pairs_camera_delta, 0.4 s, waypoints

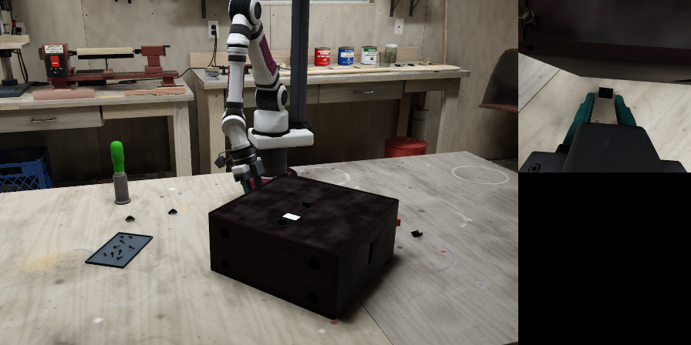R 6 103 1229, 29 94 17, -59 32 -74, 31. Camera 553, 0 -94 -34

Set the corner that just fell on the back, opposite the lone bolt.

position x=+4 y=+22 z=+4 rotation rx=+0.1 ry=+0.8 rz=+0.3
